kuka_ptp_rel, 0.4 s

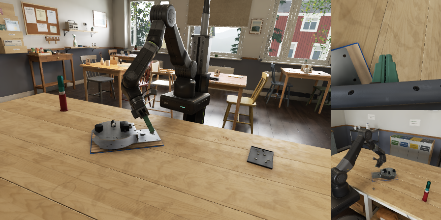R joints -3 56 75 57 53 16, 624 145 852, 13 68 -72, 73 43 53, 0. Torso joints 463. Base. Camera 1258 608 1227, -80 -50 -34, -55 84 5

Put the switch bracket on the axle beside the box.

PTP_REL {A1 4.81, A2 0.81, A3 -2.58, A4 4.06, A5 -2.88, A6 23.57}
